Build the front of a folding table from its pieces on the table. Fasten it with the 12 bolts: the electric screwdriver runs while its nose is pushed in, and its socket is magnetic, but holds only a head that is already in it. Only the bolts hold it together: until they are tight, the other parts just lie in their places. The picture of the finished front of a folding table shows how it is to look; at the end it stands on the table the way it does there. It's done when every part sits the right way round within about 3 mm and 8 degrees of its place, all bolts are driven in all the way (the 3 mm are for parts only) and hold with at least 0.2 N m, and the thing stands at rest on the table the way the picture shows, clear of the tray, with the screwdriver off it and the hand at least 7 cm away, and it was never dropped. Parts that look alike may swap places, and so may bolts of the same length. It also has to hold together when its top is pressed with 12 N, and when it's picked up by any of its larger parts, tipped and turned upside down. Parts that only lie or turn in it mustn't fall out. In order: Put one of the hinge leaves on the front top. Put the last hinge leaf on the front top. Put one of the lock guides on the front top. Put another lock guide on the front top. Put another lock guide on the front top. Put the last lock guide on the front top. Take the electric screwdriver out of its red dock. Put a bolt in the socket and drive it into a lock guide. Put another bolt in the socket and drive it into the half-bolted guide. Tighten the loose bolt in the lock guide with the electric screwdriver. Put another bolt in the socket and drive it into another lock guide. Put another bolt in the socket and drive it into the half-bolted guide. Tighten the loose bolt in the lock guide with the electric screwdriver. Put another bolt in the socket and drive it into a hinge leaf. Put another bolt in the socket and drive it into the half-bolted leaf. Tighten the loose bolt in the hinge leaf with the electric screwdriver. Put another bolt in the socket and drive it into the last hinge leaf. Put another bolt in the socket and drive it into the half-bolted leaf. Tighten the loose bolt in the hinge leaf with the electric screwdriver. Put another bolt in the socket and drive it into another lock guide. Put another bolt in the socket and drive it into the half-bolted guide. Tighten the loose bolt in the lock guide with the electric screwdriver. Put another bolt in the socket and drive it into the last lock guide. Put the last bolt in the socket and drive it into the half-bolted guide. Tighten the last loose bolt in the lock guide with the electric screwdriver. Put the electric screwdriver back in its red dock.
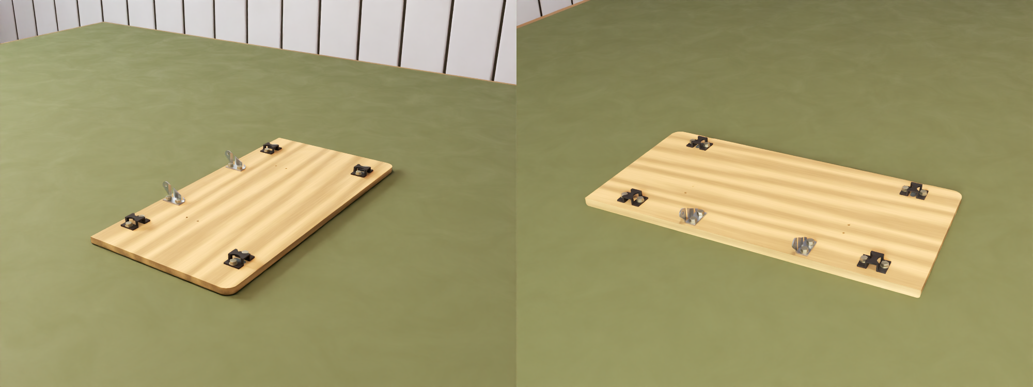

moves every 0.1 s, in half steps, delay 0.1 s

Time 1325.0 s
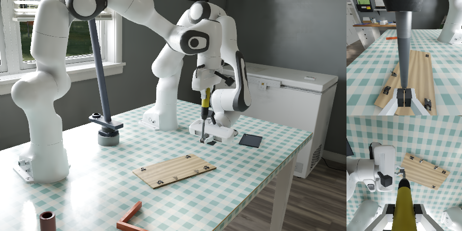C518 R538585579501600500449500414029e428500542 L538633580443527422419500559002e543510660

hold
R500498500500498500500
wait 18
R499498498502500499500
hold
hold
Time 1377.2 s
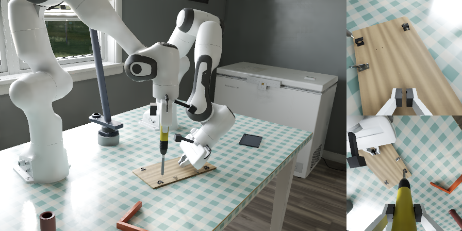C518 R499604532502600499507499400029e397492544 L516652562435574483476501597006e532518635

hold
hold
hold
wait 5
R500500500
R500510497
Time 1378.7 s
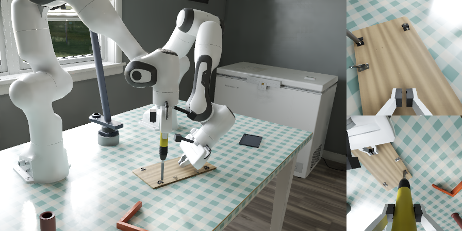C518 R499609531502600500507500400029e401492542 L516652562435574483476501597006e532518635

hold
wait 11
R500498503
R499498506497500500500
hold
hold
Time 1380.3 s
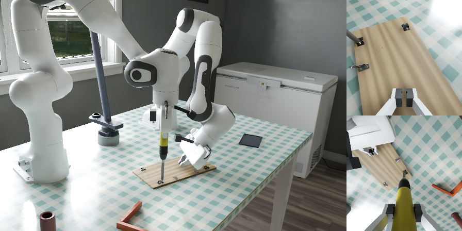C518 R499609532502600499507499400029e400492543 L516652562435574483476501597006e532518635

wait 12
R500500500
R500506500
R500508500
hold
hold
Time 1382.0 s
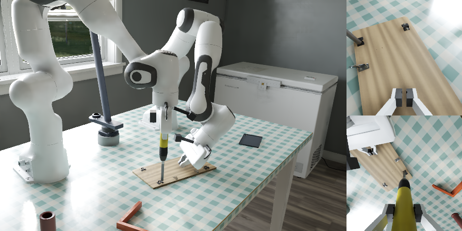C518 R499610532502600499507499400029e401492542 L516652562435574483476501597006e532518635

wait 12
R500502500
R500504500
hold
hold
hold
hold
hold
hold
hold
hold
hold
hold
hold
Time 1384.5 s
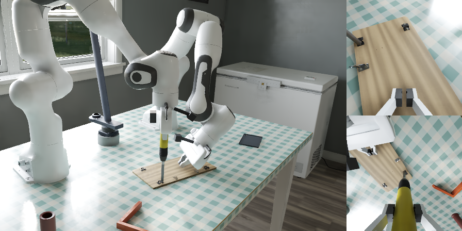C518 R499611532502600499507499400029e402492542 L516652562435574483476501597006e532518635

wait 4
L500504500
L500506500
L500508500
L499506498
L500508500
hold
L500506500
hold
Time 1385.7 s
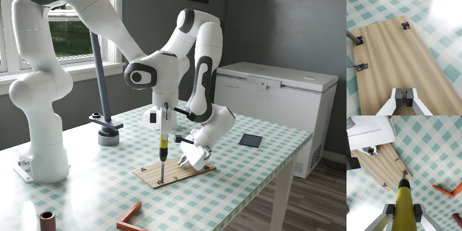C518 R499611532502600499507499400029e402492542 L516653562435574483476501597007e533519635

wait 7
R500502500
R500504500
R500506500
R500508500 L500508500
R500510500
hold
hold
hold
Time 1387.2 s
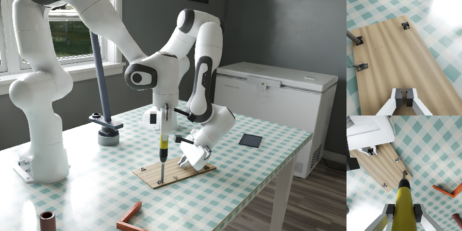C518 R499611532502600499507499400029e402492542 L516653562435574483476501597007e533519635

hold
hold
hold
hold
hold
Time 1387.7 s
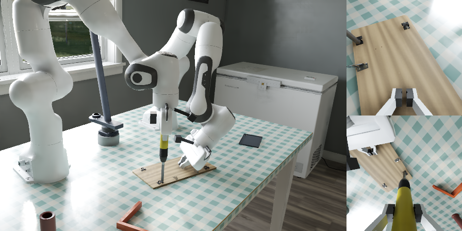C518 R499611532502600499507499400029e402492542 L516653562435574483476501597007e533519635

hold
hold
hold
hold
hold
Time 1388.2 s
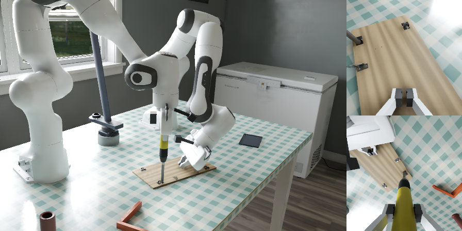C518 R499611532502600499507499400029e402492542 L516653562435574483476501597007e533519635

hold
R498502501
R498498501
R498498501
R499498498
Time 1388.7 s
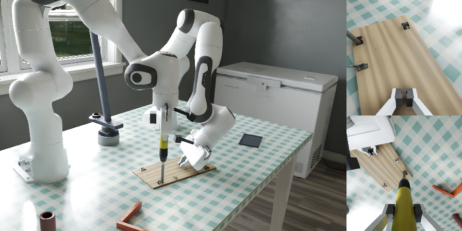C518 R499611532502600498507498400029e402492542 L516653562435574483476501597007e533519635

hold
R500498500
hold
hold
hold
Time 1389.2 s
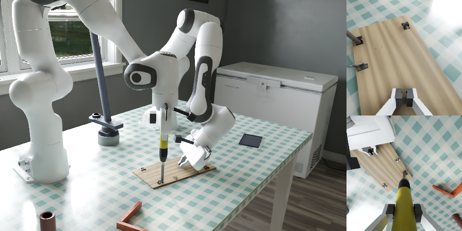C518 R499611532502600499507498400029e402492542 L516653562435574483476501597007e533519635

hold
hold
hold
hold
hold
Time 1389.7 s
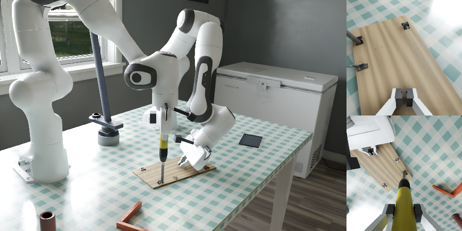C518 R499611532502600499507499400029e402492542 L516653562435574483476501597007e533519635

hold
hold
hold
hold
hold
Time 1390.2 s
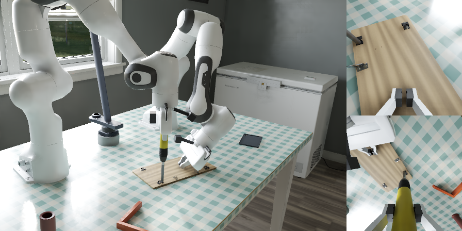C518 R499611532502600499507498400029e402492542 L516653562435574483476501597007e533519635

hold
hold
hold
hold
hold
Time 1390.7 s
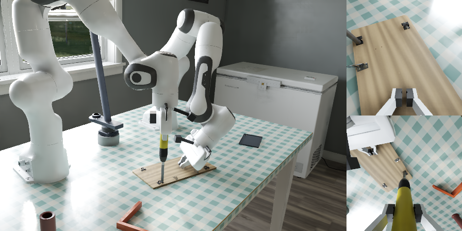C518 R499611532502600499507498400029e402492542 L516653562435574483476501597007e533519635

hold
hold
hold
hold
L500510500
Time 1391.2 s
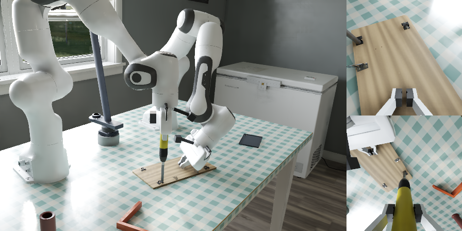C518 R499611532502600499507498400029e402492542 L516653562435574483476501597007e533519635

R500492500
R500486500 L500512500
R500478500
R502476499
R502470499
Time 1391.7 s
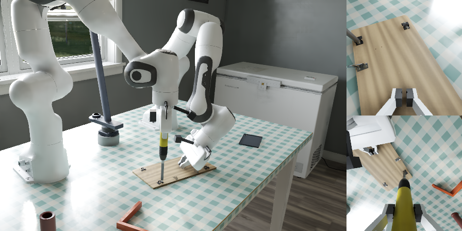C518 R499609532502600499507499400029e400492543 L516653562435574483476501597007e533519635

R500468500
R500466500 L500508500
R498470501 L500504500
R500474500 L500494500
R501480502 L500484503499502498500
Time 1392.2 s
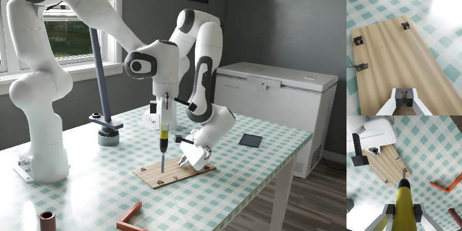C518 R499601532502600499507499400029e395492544 L516653562435574483476500597007e533519635

L506476508492510496500
R500494500 L514478517486518491504
L526482526482524488500
L529486531479528488500
L535490534479530488500
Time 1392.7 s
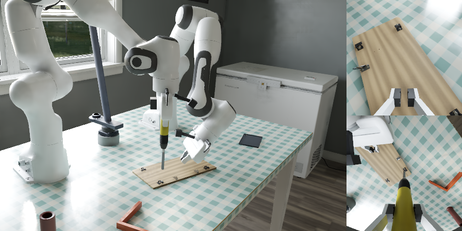C518 R499598532502600499507499400029e393492545 L518649565438577484487510599010e531515639

L532492534479530488500
L535494534479530488500
L533496535482530488500
L533496535482530488500
L532498534482530488500
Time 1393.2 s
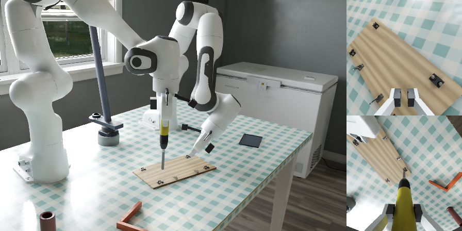C518 R499599532502600499507499400029e393492545 L527647574443581485517529594010e531510645

L533498535482530488500
L531498537482530488500
L533496535483530487500
L530498535483530487500
L529500533483532487500
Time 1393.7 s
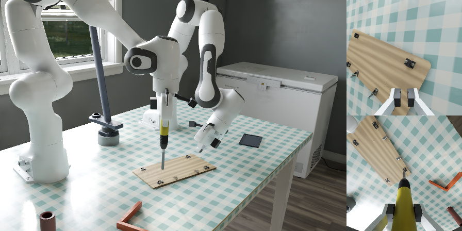C518 R499599532502600499507499400029e393492545 L536646584448584487546541579010e531507650

L529502533485532489500
L531500532485532489500
L532500534485532489500
L532498534485532489500
L533500535485532489500
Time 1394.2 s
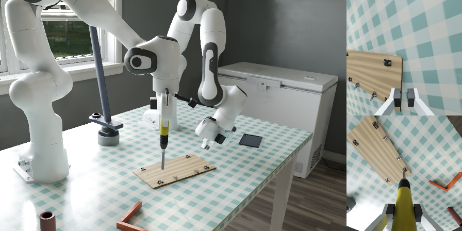C518 R499599532502600499507499400029e393492545 L544646593454588488571545554010e531505655

L533500535486532488500
L535500534487532489500
L535500534487534489500
L531502537487534489500
L531500537487534489500
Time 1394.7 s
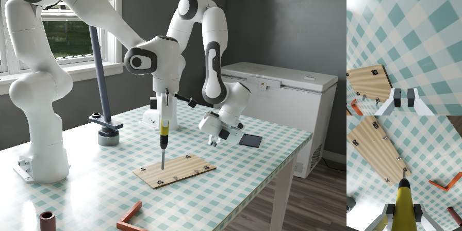C518 R499599532502600499507499400029e393492545 L552646602459591490588542523010e532504659

L533498535487532489500
L534498537489532488500
L530500538490534490500
L531502537490534490500
L532502534490534490500
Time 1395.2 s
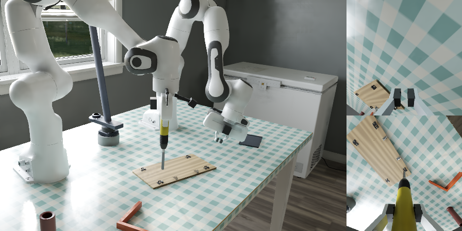C518 R499599532502600499507499400029e393492545 L560646611465593491594534493010e532502663

L532502534490534490500
L532502534490536490500
L533500535491536491500
L535498534493534490500
L533500535493534490500
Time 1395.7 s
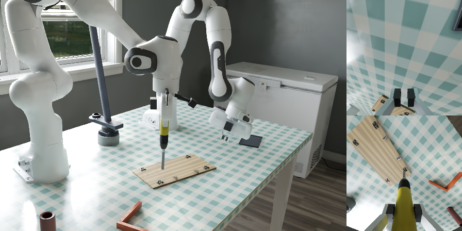C518 R499599532502600499507499400029e393492545 L569646621472596493587523456010e533502667

L533502535493534490500
L531502537493536490500
L531500537493536490500
L533500535494536492500
L535500534494534492500
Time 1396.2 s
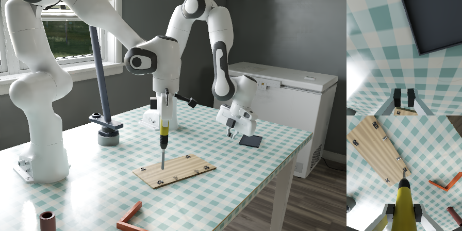C518 R499599532502600499507499400029e393492545 L578646631478597494569511428010e534502671

L533502535496536491500
L533504535496536491500
L533504535496536491500
L534502537496536491500
L531502537496536491500
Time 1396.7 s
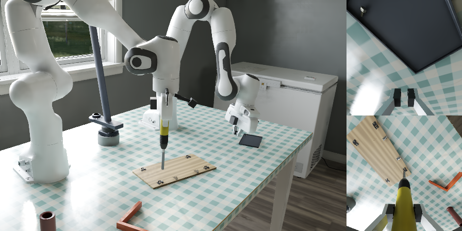C518 R499599532502600499507499400029e393492545 L586647640484599496542503409010e537502674

L530504535497536492500
L532502534497536492500
L533502535499536491500
L533504535499536491500
L532504534500536493500
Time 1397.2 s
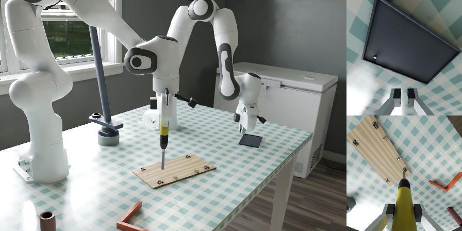C518 R499599532502600499507499400029e393492545 L594647649490600497512499401010e540503679

L533504535500536493500
L532504534500534493500
L528506532500530493500
L523506525500528493500
L517510520501522494500
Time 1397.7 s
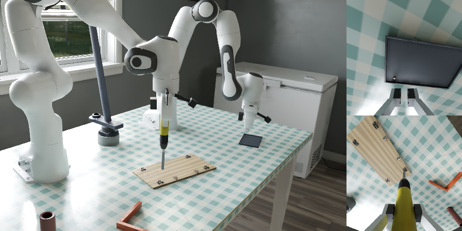C518 R499599532502600499507499400029e393492545 L603648659497600499475499403010e543505683

L513512515502516496500
L507512507500510497500
L501510502
L500506500
hold
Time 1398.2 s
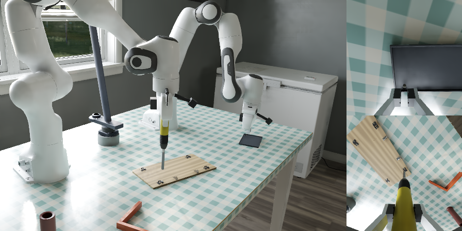C518 R499599532502600499507499400029e393492545 L606651662500600500462500407010e546507684

hold
hold
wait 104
L500508500500496500500
L497522500500492500500
L497528500501492502500
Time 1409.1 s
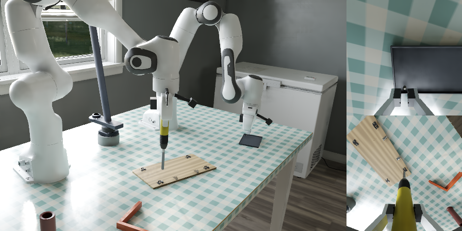C518 R499599532502600499507499400029e393492545 L606653662501600500464500407010e547508684

L498518501
hold
hold
L500500500
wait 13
L500500500500498500496
hold
hold
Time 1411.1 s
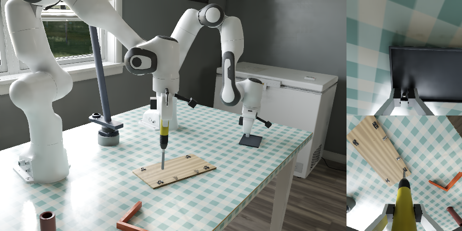C518 R499599532502600499507499400029e393492545 L606656662500600500467500405010e550510683

L500500500500502500497
hold
hold
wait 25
L500496500
L502492499
